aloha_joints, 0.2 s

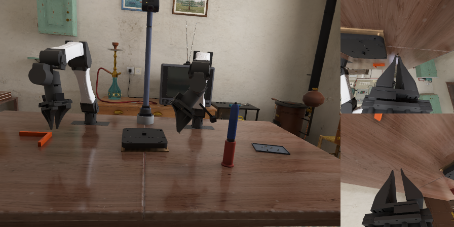R joints -6 27 74 67 78 -48, 469 -343 105, 22 18 -96, -68 74 -1, 18. L joints 15 29 72 63 58 -73, 483 132 114, 9 -57 -81, 99 -1 11, 6. Camera 1360 -9 386, -97 11 -23, 10 99 7
[0.256, 0.500, 1.261, 1.105, 1.008, -1.280, 0.09, -0.112, 0.465, 1.297, 1.177, 1.363, -0.838, 0.24]

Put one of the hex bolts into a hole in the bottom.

[0.333, 0.563, 1.208, 1.070, 0.948, -1.229, 0.07, -0.112, 0.465, 1.297, 1.177, 1.363, -0.838, 0.24]
